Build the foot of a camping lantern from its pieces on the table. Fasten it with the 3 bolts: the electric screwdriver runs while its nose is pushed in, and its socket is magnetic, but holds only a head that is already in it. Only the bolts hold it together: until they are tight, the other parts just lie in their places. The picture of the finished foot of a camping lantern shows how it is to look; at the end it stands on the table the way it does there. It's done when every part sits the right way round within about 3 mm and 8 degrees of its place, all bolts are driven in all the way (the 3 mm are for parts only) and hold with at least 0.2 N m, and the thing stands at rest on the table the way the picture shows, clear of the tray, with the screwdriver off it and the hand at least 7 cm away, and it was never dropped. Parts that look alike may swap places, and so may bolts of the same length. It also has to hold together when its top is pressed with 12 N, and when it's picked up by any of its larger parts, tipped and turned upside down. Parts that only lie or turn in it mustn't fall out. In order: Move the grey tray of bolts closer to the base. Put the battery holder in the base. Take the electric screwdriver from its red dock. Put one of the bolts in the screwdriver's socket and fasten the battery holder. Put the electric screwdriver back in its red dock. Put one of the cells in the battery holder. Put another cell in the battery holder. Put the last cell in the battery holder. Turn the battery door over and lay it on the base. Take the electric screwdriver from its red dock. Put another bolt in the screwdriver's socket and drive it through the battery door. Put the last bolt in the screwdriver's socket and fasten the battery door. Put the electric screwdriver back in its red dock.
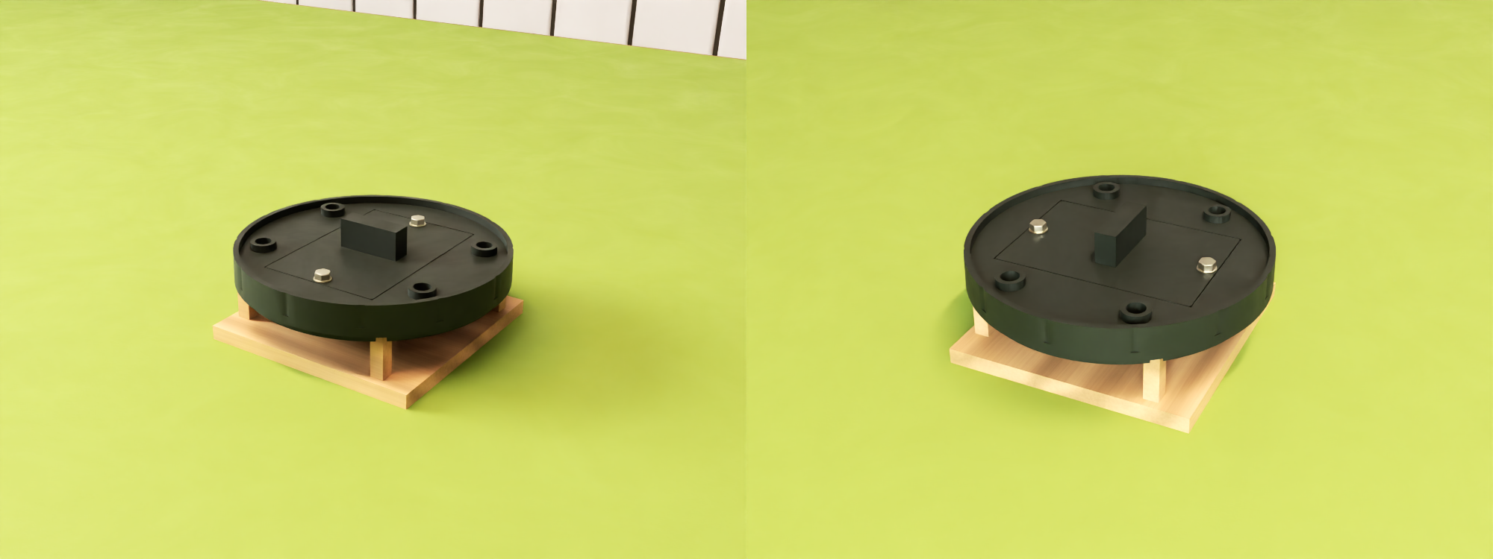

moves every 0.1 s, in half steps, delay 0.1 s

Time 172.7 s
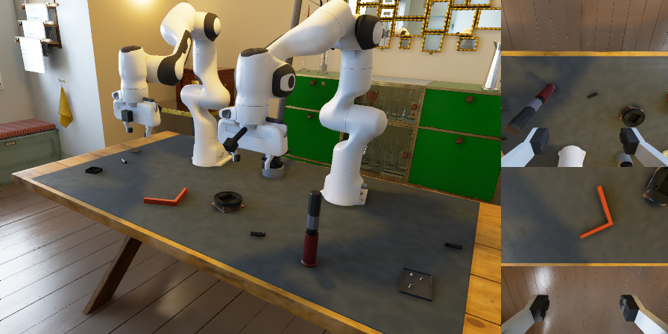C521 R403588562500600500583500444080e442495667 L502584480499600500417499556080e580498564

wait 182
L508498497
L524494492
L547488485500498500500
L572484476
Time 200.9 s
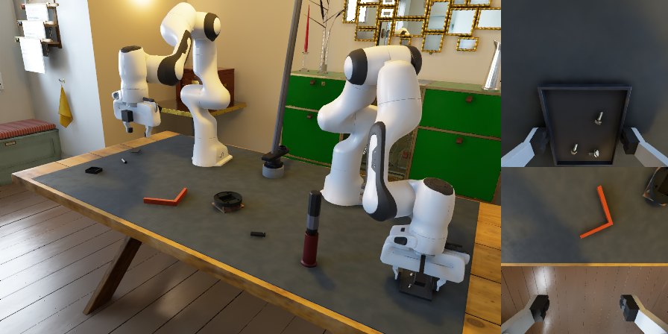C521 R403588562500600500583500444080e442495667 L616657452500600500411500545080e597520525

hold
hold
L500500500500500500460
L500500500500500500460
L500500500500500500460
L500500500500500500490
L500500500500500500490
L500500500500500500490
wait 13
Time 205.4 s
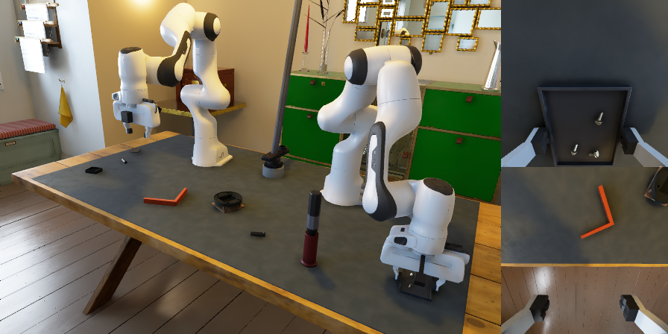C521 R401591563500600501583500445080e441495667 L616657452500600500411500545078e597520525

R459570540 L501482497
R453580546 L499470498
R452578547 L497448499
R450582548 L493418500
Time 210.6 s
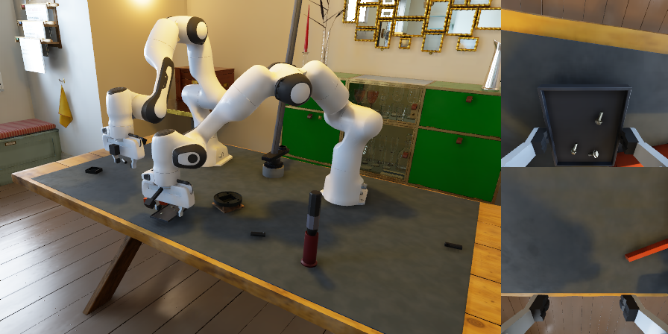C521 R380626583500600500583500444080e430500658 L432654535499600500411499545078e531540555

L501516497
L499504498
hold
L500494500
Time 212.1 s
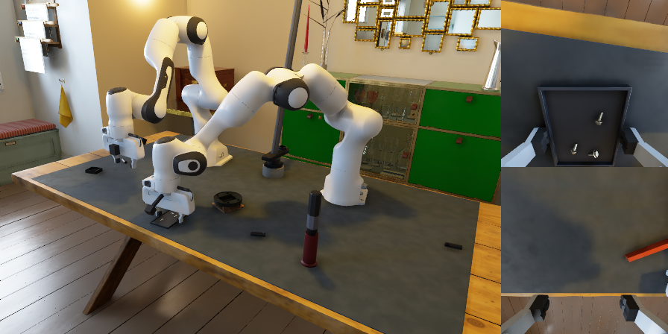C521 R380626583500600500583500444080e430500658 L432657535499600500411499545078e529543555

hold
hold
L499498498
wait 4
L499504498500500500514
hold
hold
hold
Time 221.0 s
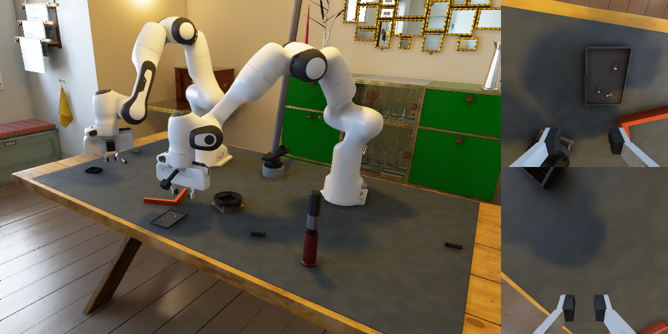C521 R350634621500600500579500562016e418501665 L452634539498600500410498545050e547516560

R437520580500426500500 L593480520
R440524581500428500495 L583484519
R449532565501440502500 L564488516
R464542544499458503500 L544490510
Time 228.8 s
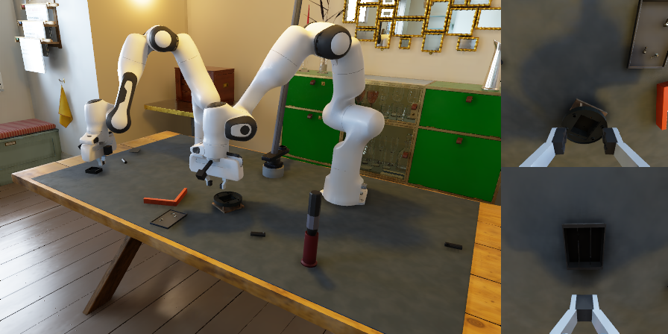C521 R331648642500600500527500596000e400511669 L473629544499600500410499545040e561504566

R444522523500498500500
R464522518500498500500
R484518508
hold
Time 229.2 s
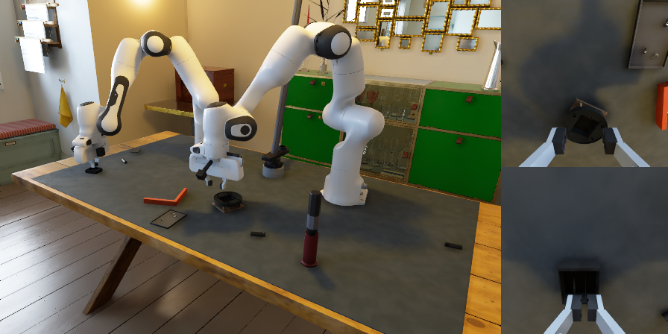C521 R322652646501600500525500597004e394516670 L473629544499600500410499545040e561504566

hold
R500500500
hold
hold
hold
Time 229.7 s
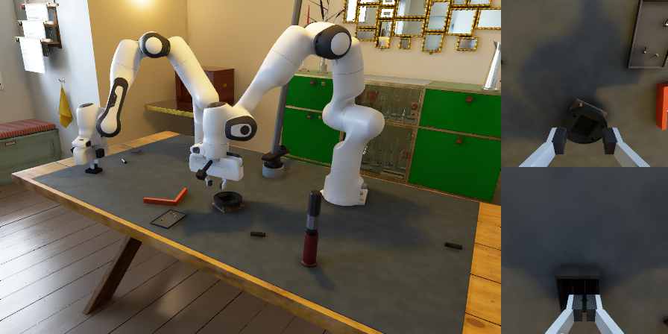C521 R322653646500600500525500597004e393516670 L473629544499600500410499545040e561505566

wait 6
R500502500
R502504499
R501508497
R499508498
R500510500
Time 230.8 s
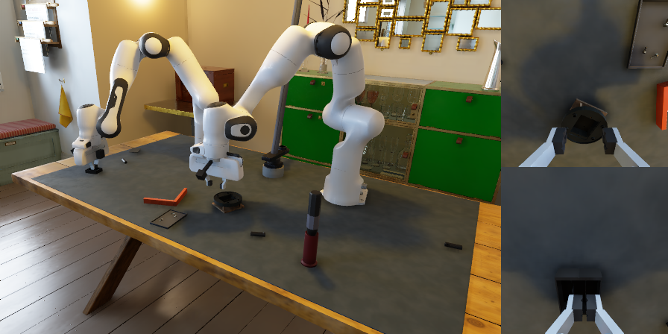C521 R322655645500600500525500597004e393517669 L473629544499600500410499545040e561505566

R500508500
hold
hold
R500500500500500500495
hold
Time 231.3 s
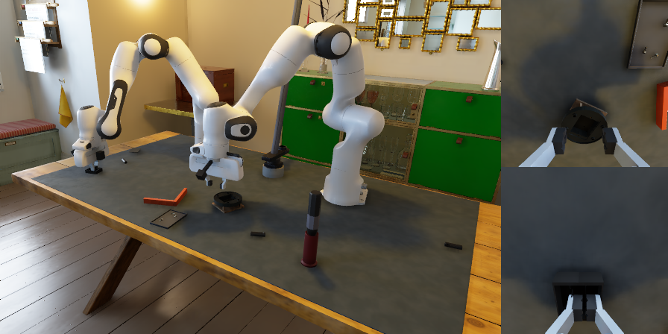C521 R322656645500600500525500597004e392518669 L473629544499600500410499545040e561505566

hold
hold
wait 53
R500494500 L500498500501500502500
R498480501 L502494499506502510500
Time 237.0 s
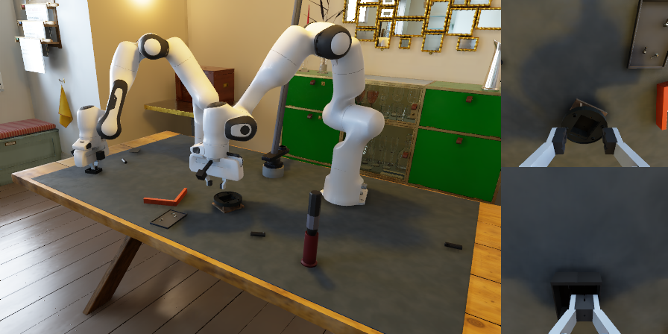C521 R322656645500600500525500597000e392517669 L473629544499600500411499545040e561504566

R501456502 L504488500514502519500
R511430498 L506482498521502529500
R529420486500502500500 L509478499525504536500
R552434467500504500500 L512476497526504541500e540488482
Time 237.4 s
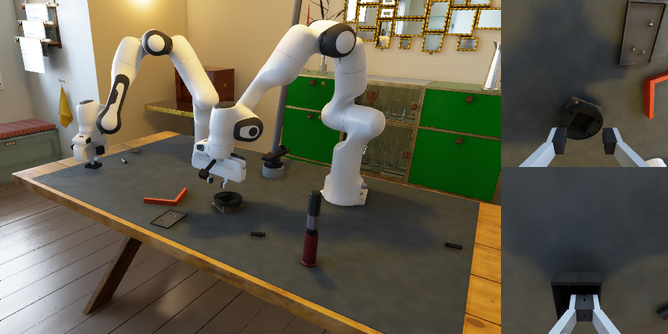C521 R325643645500600500526500597000e401510671 L474626544479597514414475545040e567502565

R573456451500504500500 L512476497526502541500
R585472447502504499500 L512476497524502539500
R585478447502504499500 L511474498526504538500
R587480443499506498500 L509474499527504540500
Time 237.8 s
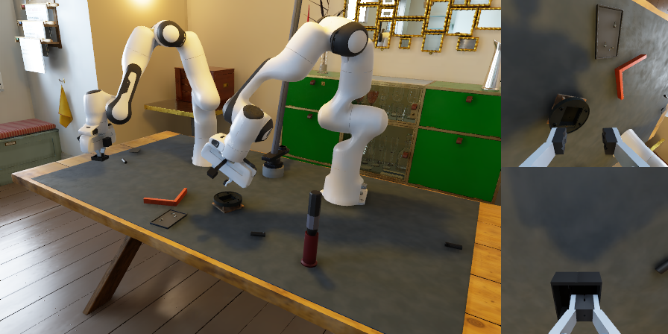C521 R341635634499600501529500596000e414502670 L477621543453583530427444540040e575500561

R589480442499506498500 L506472498527504542500e532498480
R589482439499504498500 L507470500528504544500
R591482438499504498500 L511468498529502543500
R592480440498506497500 L511468498528502544500
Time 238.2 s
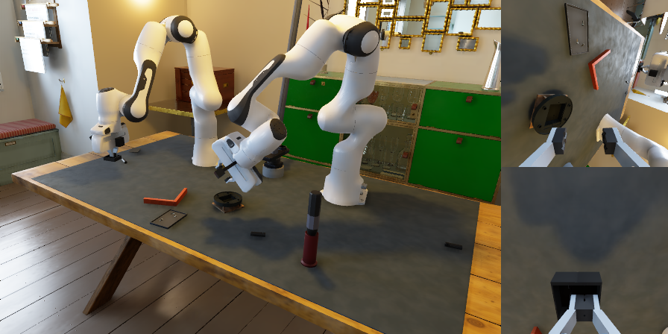C521 R360631622500600500534500594000e425498670 L479615543431557545450418528040e581500558

R591478442498506494500 L512470500528504544500
R591480442498504494500 L513470499528504544500
R590480441497504495500 L512468497527502542500
R589480442496504493500 L511470495526502541500
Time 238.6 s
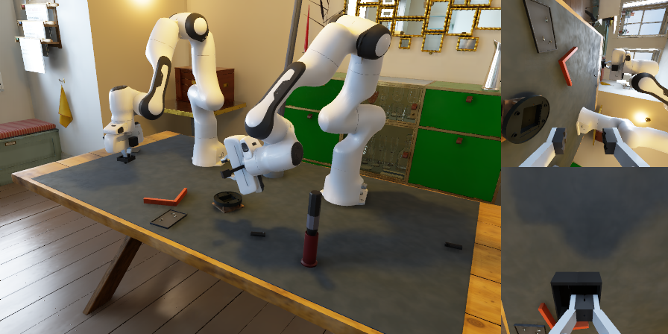C521 R380627610503600498538501593000e435495671 L482609543419525553479403513040e586502550

R589480442494506490500 L510476496522502536500e533534432
R592478440493506488500 L508482497517502527500
R594478439491504486500 L504488500511502517500
R592478440492504484500 L502494499505500508500
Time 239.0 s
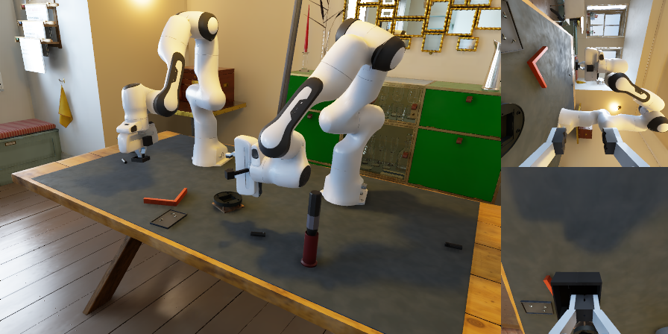C521 R397623599508599494542502591000e443494672 L483605542417503555498400502040e592508539

R590482441490504480500
R592482440486504478500
R594482439485506476500
R591478438483506473500
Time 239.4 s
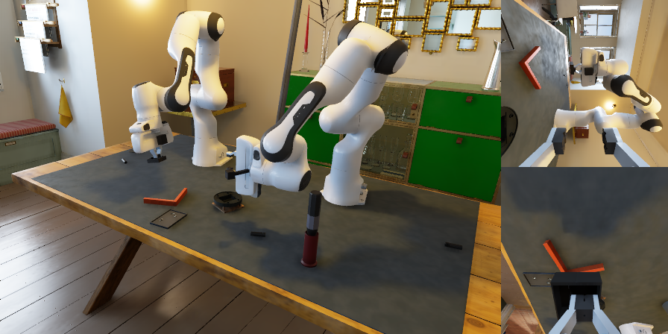C521 R416619587521597486545503589000e447494672 L483604542416500555500400501040e592508538

R590478436481504467500
R591480438478504462500
R592480440476504458500
R587478443473504458500
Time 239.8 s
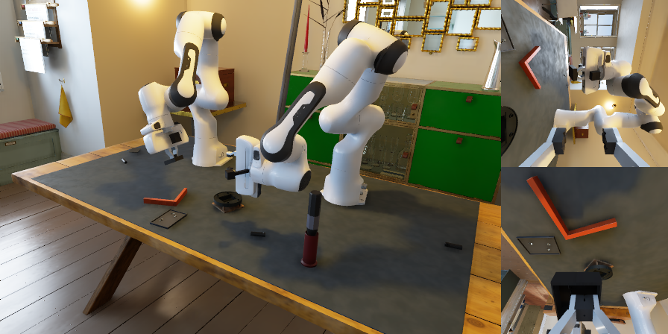C521 R436615574542586472550503587000e447495669 L483604542416500555500400501040e592508538

R580476447472504456500
R573478451474504455500
R570480454473502453500
R565482457473502453500
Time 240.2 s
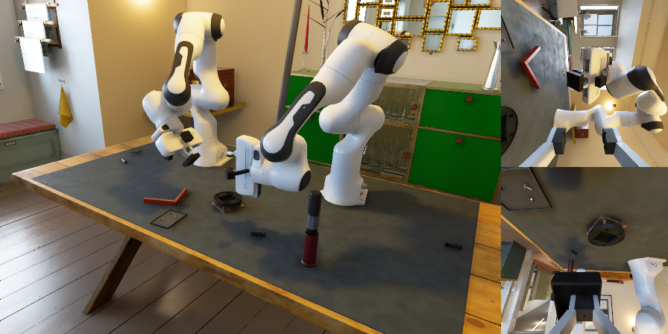C521 R453611564565563457553503585000e444496663 L483604542416500555500400501040e592508538

R560482460473502453500
R555482463473502453500
R550484466472502456500
R541486472476502461500
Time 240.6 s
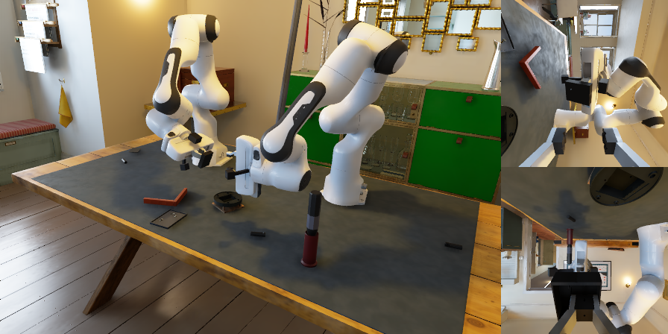C521 R466607556580530448555501584000e438500654 L483604542416500555500400501040e592508539

R533488477479502466500
R523490481482500471500
R516492485486500478500
R506494491493502488500
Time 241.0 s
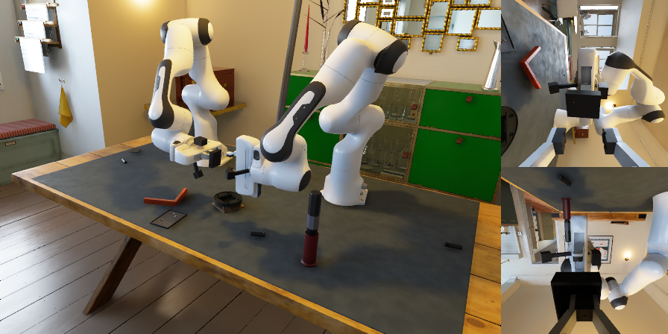C521 R473604551583504445555500584000e433504647 L483604542416500555500400501040e592508539

R501498497
R497500499499500498500
hold
hold
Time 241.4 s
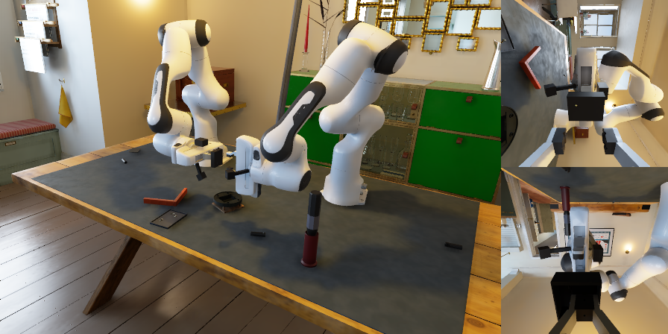C521 R474604551583500445555500583000e432505646 L483604542416500555500400501040e592508538

R499500498
hold
hold
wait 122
R500502500503500501500 L502500499497500499500
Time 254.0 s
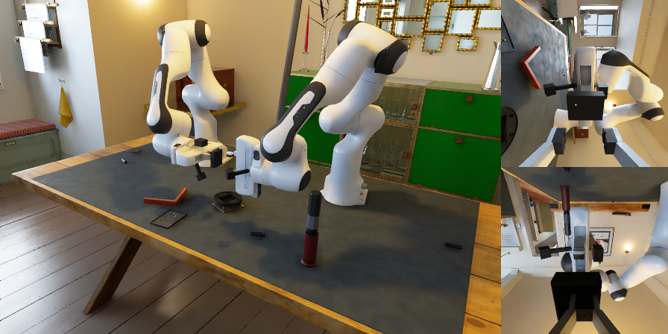C521 R474604551583500445555500583000e432505646 L483604542416500555500400501040e592508538

R501506502514500500500 L507496493487500501500
R505512504527502502500 L517490482473502505500
R509522506543504504500 L529482470453504508500
R513530509556506507500 L538476462438506511500
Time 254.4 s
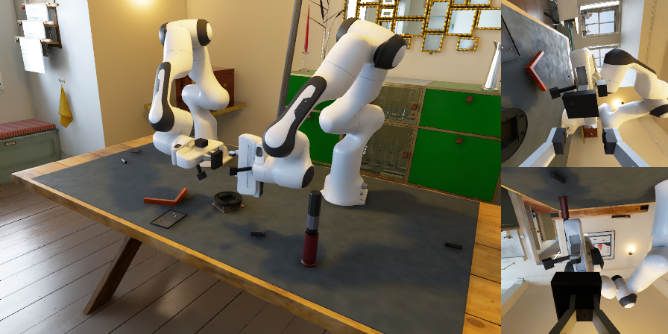C521 R474607551583511445556485581000e435503648 L487603538417508555504402520040e592503547

R513532509562510508500 L540474458432510512500
R513532509562514508500 L539474457432514512500
R511532510562518508500 L536474456431518510500
R511532510561522511500 L538476455433520509500
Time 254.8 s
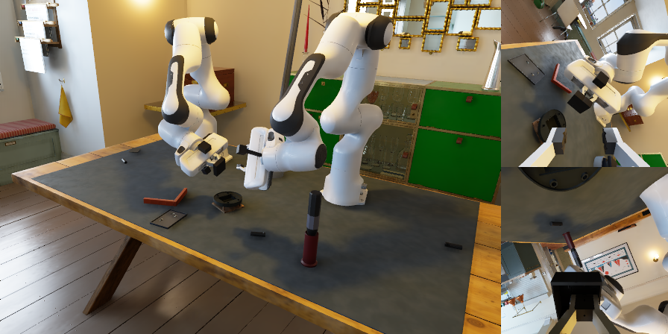C521 R477614554575543450566451557000e441501651 L496596528421532553517430569040e585496569

R511532510560524512500 L538476455435522510500
R513532509557526511500 L540474454437526509500
R510530508555530513500 L541474456436530507500e476502555
R511530510552532515500 L542478457439532508500
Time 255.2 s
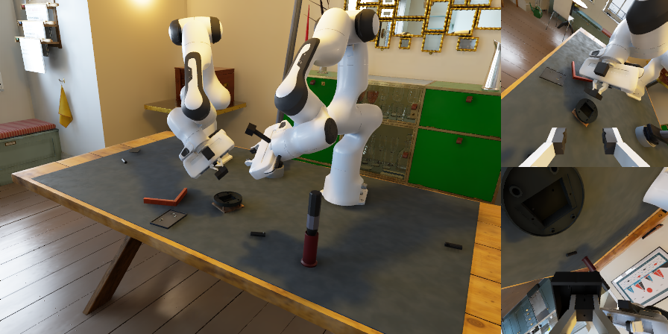C521 R479620555563565458577441524000e445501650 L504592520428549548534464587040e580495583

R509530511547534515500 L537480460447534505500
R509528511543534516500 L535480462453534504500
R508526509538532516500 L533482465456534502500
R510524508534530516500e529506489 L531484466461536501500e493502507
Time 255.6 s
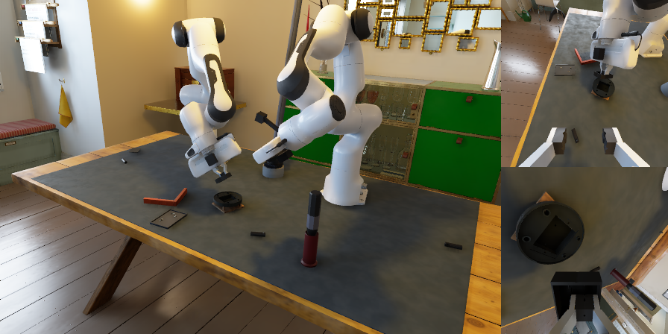C521 R480627558544585471584450481000e448502647 L512587511439566544559502581040e578495588

R507524507531532516500 L529486467463536502500
R507524507530532517500e543504497 L529486467463536502500
R505526508528534518500 L530486465462538500500
R508524509527536521500e554506499 L530486465464540499504
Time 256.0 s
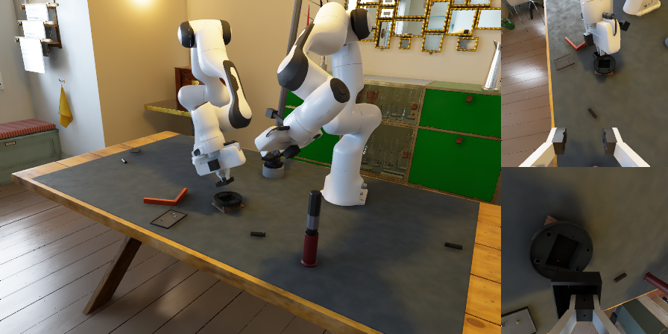C521 R482631559530594481582465455000e456503646 L518584505449576540577520561040e578495588

R506526513527540523500e562510501 L530484462464542499500
R507526512525540525500e567514501 L535486462461544498500
R507528512525542525500 L538486459458550498500
R508530509522540524500 L543488456457554496500
